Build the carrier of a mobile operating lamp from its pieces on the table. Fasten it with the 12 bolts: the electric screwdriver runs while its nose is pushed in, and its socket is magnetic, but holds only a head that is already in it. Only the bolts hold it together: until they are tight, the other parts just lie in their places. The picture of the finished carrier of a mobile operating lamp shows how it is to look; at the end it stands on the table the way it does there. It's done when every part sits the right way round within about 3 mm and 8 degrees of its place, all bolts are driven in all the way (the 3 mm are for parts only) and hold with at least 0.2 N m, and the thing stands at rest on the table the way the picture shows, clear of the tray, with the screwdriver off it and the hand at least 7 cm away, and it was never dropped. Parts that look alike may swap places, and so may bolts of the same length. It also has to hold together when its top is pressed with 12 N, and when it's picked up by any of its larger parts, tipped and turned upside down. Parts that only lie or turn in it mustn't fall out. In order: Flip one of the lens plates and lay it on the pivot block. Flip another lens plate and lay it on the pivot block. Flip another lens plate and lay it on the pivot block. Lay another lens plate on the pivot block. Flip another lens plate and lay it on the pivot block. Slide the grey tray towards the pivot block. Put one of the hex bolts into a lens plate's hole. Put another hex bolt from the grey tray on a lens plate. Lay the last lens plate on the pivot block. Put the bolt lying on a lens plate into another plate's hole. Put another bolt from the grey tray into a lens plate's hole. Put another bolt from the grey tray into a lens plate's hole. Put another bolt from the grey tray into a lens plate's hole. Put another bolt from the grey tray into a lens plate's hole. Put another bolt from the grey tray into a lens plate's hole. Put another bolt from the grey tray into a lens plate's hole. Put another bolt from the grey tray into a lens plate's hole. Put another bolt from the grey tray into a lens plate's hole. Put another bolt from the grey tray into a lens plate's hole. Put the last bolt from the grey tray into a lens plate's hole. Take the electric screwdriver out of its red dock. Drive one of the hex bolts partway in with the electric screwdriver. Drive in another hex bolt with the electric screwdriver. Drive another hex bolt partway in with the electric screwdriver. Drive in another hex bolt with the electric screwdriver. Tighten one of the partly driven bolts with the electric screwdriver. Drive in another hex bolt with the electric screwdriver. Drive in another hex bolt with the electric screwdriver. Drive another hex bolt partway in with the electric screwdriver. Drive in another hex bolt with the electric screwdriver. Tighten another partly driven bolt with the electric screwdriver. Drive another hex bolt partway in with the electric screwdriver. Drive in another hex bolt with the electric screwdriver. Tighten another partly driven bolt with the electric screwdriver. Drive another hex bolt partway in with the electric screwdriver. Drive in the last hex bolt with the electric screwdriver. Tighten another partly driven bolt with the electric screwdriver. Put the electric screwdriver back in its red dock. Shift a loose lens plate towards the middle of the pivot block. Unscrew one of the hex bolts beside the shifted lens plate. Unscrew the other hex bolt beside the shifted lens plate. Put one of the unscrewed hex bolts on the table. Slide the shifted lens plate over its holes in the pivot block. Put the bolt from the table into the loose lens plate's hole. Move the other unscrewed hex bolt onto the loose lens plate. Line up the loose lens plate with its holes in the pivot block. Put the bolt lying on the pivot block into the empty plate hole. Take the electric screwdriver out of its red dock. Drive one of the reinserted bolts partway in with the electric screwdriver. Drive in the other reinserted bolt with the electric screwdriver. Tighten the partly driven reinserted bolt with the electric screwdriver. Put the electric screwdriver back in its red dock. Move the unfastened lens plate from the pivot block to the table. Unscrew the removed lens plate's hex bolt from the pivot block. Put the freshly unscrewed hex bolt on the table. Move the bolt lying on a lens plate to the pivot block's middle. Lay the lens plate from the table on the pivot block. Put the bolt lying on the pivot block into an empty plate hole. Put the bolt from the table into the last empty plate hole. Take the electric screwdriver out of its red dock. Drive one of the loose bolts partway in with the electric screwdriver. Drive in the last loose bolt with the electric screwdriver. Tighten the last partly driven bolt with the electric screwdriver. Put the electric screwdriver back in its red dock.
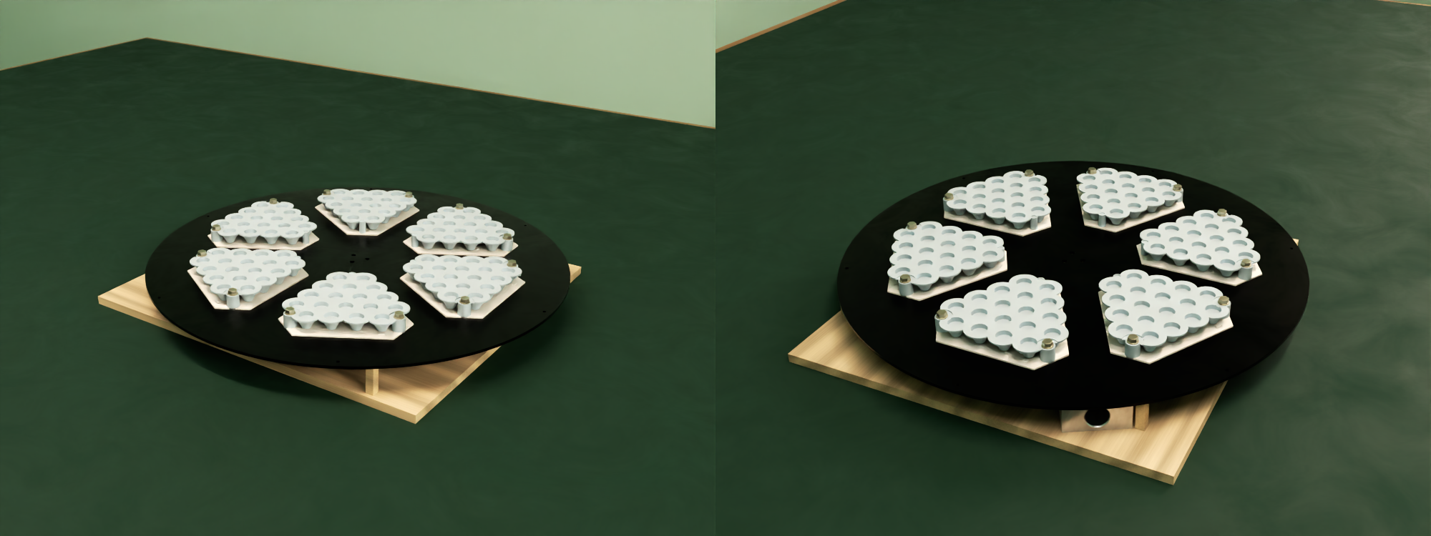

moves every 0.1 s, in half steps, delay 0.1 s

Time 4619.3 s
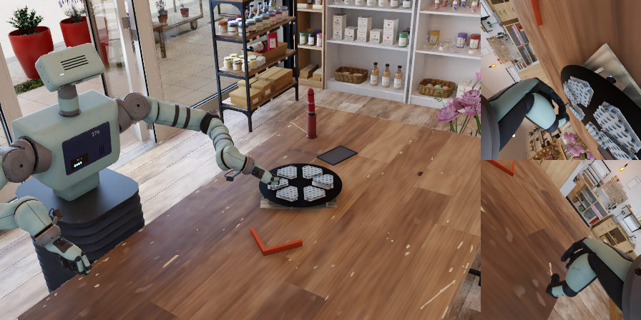C529 R376716500502600500588498453018t514518591i514560592m505536562e281670504 L518730624564548560439483578000t514465590i516458591m505464557e456698690

L501500499499518499500
L503502500499516499500
L503506500500516500500
L501516499499512501500
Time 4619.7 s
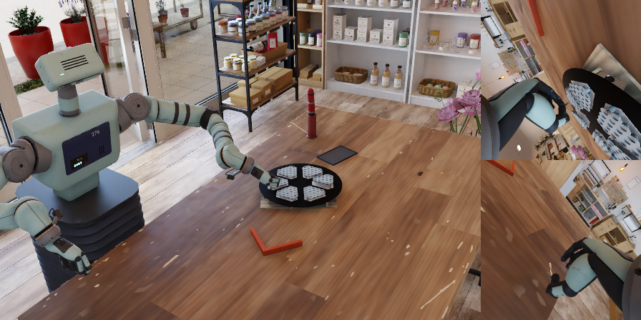C529 R377716500502600500588498453018t514518591i514560592m505536562e281670504 L518732623572547551450484585000t514465590i516458591m505464557e456696694

L500526500499506501500
L501532501
L503532500
L500522500
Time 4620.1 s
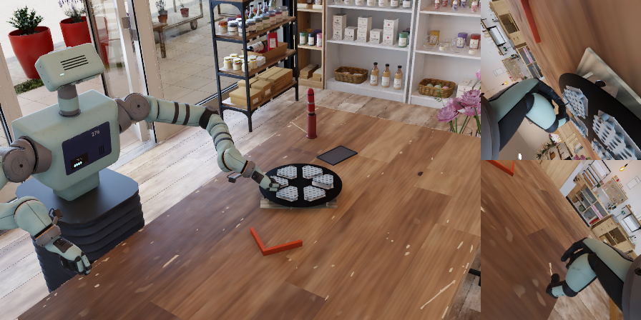C529 R377716500502600500588498453018t514518591i514560592m505536562e281670504 L519738623573548548454484587000t514465590i516458591m505464557e455698693

L497512500
L497504500
hold
hold
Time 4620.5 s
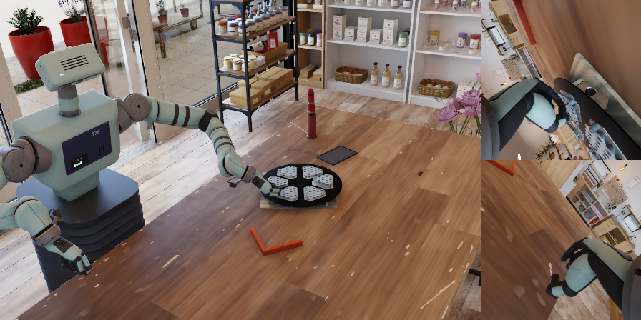C529 R377716500502600500588498453018t514518591i514560592m505536562e281670504 L519741623574548548454484587000t514465590i516458591m505464557e454699693

hold
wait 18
L499498501500500497500
L500498503499498493500
L499498504497498491500
